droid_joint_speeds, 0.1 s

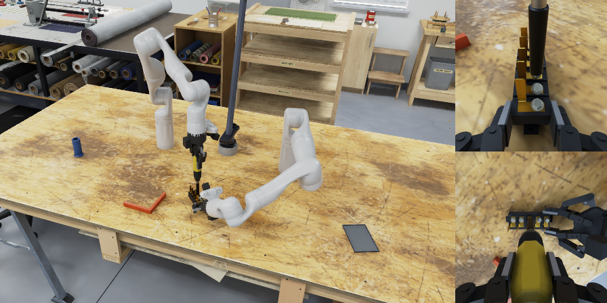R joints 20 37 -38 82 23 69 76, 441 7 207, 0 1 -100, 69 72 1, 31. L joints -16 93 -73 64 25 78 102, 480 40 24, -59 -61 -52, -72 70 0, 36. Camera 1671 512 1078, -81 -25 -53, -31 95 3

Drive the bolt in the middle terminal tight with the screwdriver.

[-0.02, 0.00, 0.00, 0.03, 0.00, -0.02, 0.01, 1.00, 0.00, 0.00, 0.00, 0.00, 0.00, 0.00, 0.00, 0.69]
